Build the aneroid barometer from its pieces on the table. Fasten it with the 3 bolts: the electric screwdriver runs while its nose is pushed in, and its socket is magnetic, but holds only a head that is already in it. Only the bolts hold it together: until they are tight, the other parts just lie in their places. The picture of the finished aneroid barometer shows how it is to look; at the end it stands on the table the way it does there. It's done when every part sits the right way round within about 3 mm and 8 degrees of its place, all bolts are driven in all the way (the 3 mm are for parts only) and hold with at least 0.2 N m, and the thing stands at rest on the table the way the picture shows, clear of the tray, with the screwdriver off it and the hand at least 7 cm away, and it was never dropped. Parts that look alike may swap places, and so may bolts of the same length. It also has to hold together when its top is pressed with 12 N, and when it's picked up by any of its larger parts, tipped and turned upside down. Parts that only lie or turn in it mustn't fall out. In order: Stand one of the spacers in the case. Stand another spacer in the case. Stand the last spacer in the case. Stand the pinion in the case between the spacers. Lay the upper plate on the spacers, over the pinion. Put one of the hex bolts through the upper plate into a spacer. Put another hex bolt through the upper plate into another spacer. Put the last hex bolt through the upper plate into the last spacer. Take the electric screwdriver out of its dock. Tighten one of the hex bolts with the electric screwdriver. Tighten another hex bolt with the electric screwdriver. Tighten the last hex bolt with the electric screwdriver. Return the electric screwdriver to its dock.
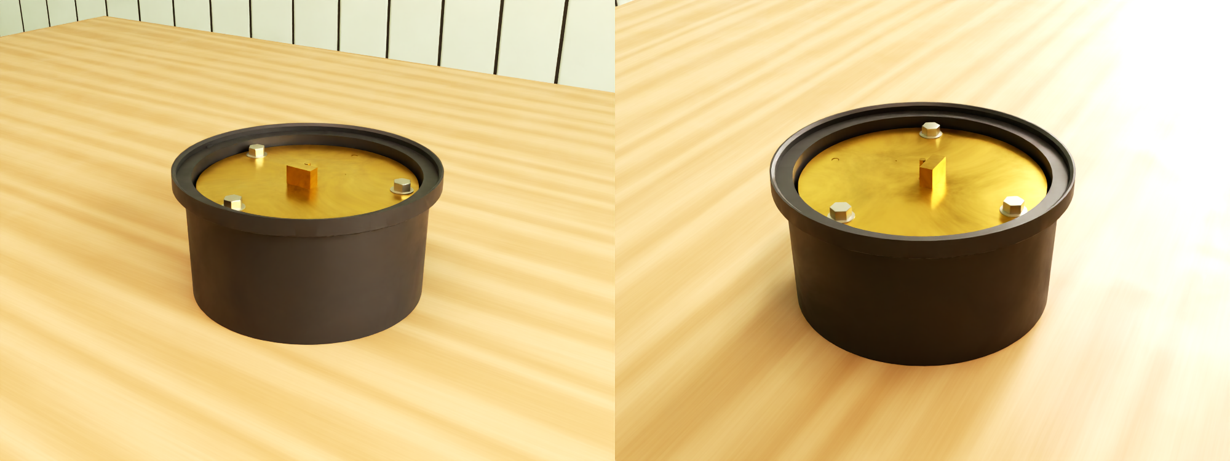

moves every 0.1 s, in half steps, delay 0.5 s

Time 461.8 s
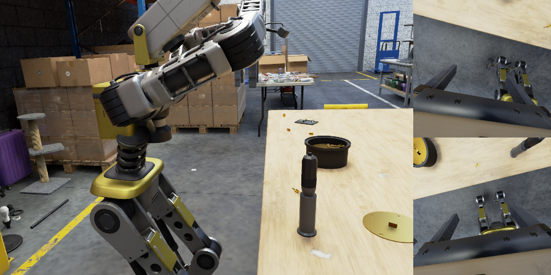C516 R533530482500600500479500402110e516501417 L530539565500600500479500402110e471495605

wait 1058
B500500502
R500500504 L497500503 B500500507
R502500510500496500500 L491500510500496500500 B500500515
R502500516500494500500 L485500516500494500500 B500500522
R501500519500494500500 L481500518500494500500 B500500530
R499500520500494500500 L481500518500494500500 B500500537
R497500520500494500500 L481500518500494500500 B500500544
R497500520500494500500 L480500516500494500500e469498492 B500500549
R498500518500494500500 L480500514500494500500 B500500555
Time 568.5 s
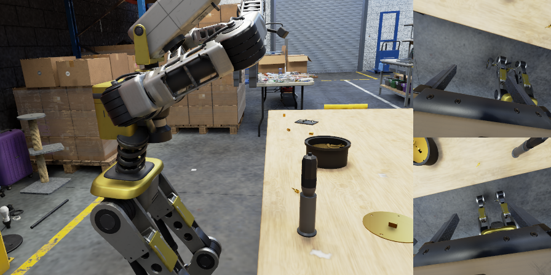C516 R533530485500600500482500402110e517501419 L528539568500600500482500402110e468496606

R497500516500494500500 L481500511500494500500 B500500561
R495500517500494500500 L481500511500494500500 B500500567
R495500515500494500500 L480500510501494502500e478494487 B500500571
R494498513 L481498507 B500500575
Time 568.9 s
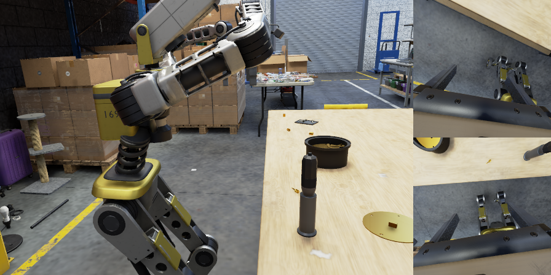C516 R532530498500600500497500400110e524501431 L515539579500600500497500400110e450497607

R495500510502496499500 L485498506500496500500 B500500578
R495500510502496499500 L487500505500496500500e486496486 B500500581
R496500508500496500500 L488500502500496500500 B500500583
R496500506 L492500501 B500500585
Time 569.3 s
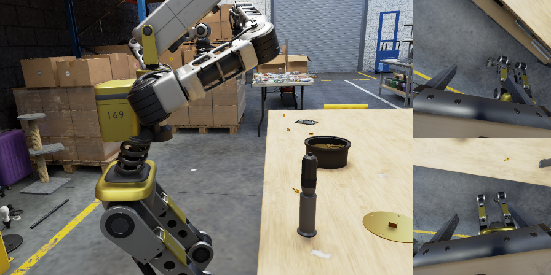C516 R528530517499600500520500402110e532500449 L493540592500600500520500402110e423498603

R495500504500498500500 L494500500 B500500586
R497500503 L494500500 B500500586
L497500499500498500500 B500500585
B500500584
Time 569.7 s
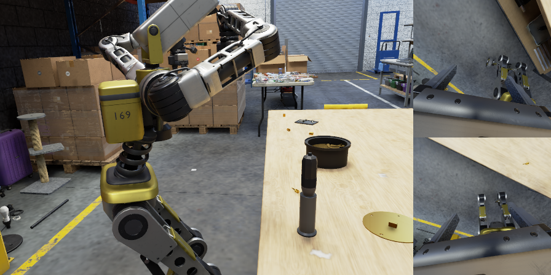C516 R518530536499600500544501410110e538500471 L464539600500600500544500410110e394497591

R502500499 L503500501501500502500 B500500582
R503500497 L505500502501502502500 B500500579
R507500495500502500500 L507500502 B500500576
R508500497 L510500503500502500500 B500500573
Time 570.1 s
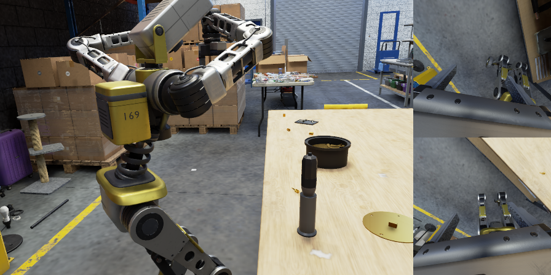C516 R502530553499600500567500426110e538500496 L434539600500600500566500425110e369497572

R508500497500504500500 L512500504500504500500 B500500569
R509500497 L513500506500504500500 B500500564
R513500495500504500500 L514498508500504500500 B500500558
R515500494500504500500 L516498509500504500500 B500500552
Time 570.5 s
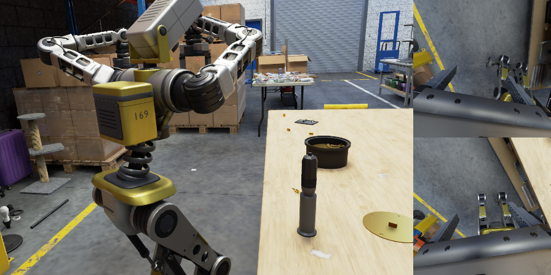C516 R485530564499600500583500444110e533500517 L407539594500600500583500444110e351496551

R516500496500506500500 L517500511500506500500 B500500546
R516500496500506500500 L518500513500506500500 B500500540
R516500496500506500500 L518500515500506500500 B500500533
R518500497500506500500 L520500514500506500500 B500500526
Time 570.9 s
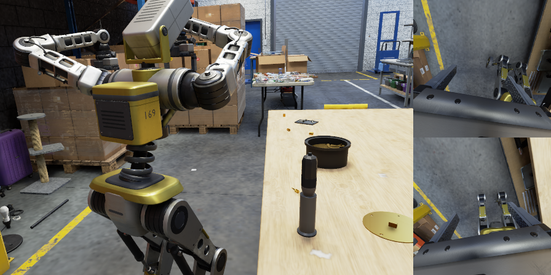C516 R470530570499600500592500460110e527500533 L389540584500600500592500460110e340496532

R520500497500506500500 L523500515500506500500 B500500518
R520500497500506500500 L523500517500506500500e500500534 B500500511
R520500497500506500500 L521500518500506500500
R518502497500506500500 L518500515500506500500 B504500501
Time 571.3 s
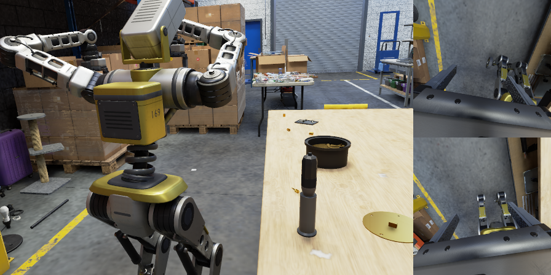C516 R461530572500600500595500469110e523501543 L379539578500600500595500469110e335496521

R514502497500506500500 L515500512500506500500 B511500500
R509500501 L510500509 B518500500
R505500502 L507502506e497506510 B524500500
B530500500
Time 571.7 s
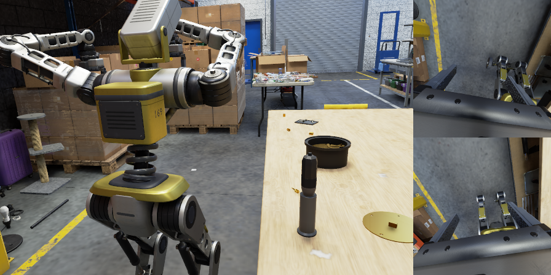C516 R461530572500600500596500471110e523501547 L378539577500600500596500471110e334495521

B536500500
B542500500
B548500500
B553500500
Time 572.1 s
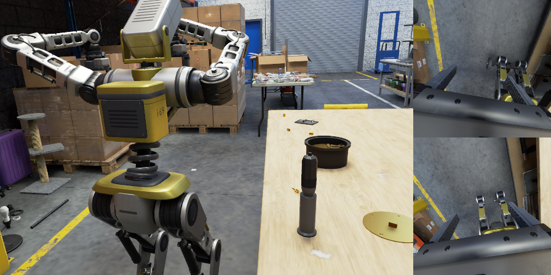C516 R465530575500600500595500467110e527501550 L382539583500600500594500467110e336494529

B557500500
B561500500
B565500500
B568500500
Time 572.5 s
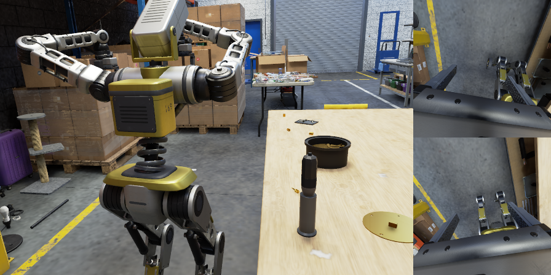C516 R470530589500600500595500467110e532501564 L387539597500600500595500467110e340495544

B570500500
B572500500
B574500500
B575500500
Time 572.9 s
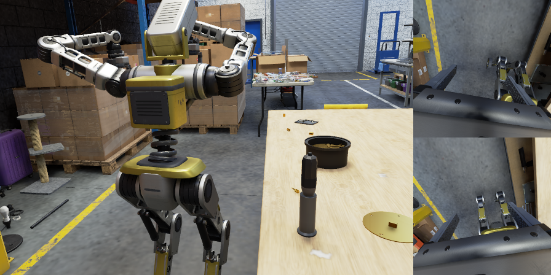C516 R478530612500600500595500467110e540501587 L395539620500600500594500467110e348495567

B575500501
B574500501
B573500500
B571500500
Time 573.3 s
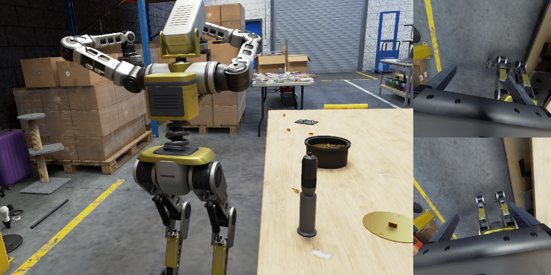C516 R487530640500600500595500467110e550501615 L405539648500600500594500467110e358495595

B569500500
B566500500
B563500500
B559500500
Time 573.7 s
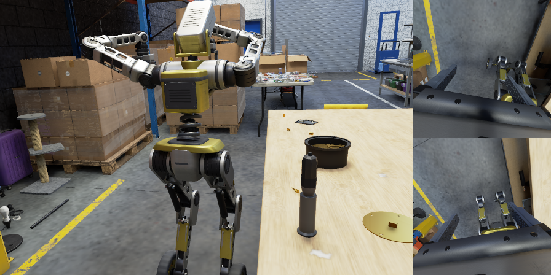C516 R498530670500600500595500468110e560501645 L415539678500600500595500467110e368495625

B555500500
B550500500
B544500500
B538500500
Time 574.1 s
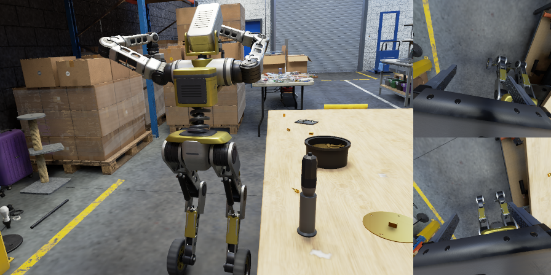C516 R507530698500600500595500468110e570501673 L425539706500600500595500467110e378495653

B533500500
B527500500
B520500500
B514500500
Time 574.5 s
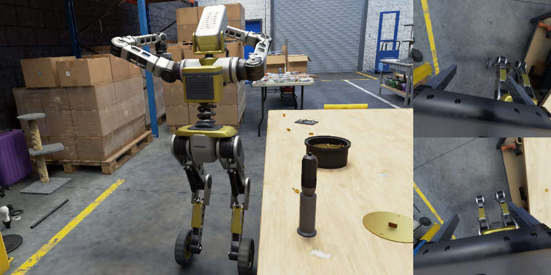C516 R515530721500600500595500468110e578501696 L433539729500600500595500467110e386495675

hold
R502500499500502500500 L501500502 B502500494
R509500497500504500500 L509500507500504500500 B500500479
R525500493500508500500 L528500517500508500500 B500500463
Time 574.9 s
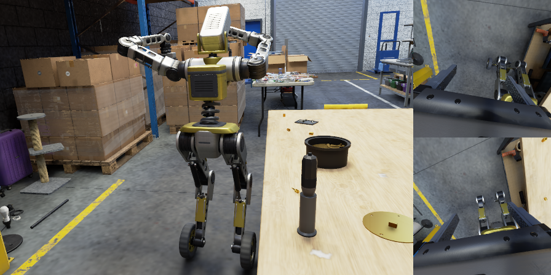C516 R520530735500600500595500468110e583501709 L438539743500600500595500467110e391495689

R536500493500512500500 L541500525500512500500 B500500455
R527500492500510500500 L532498518500510500500e523474521 B500500460
R506500498500502500500 L506500504502502499500 B500500476
R481500507500494500500 L477500489502494499500
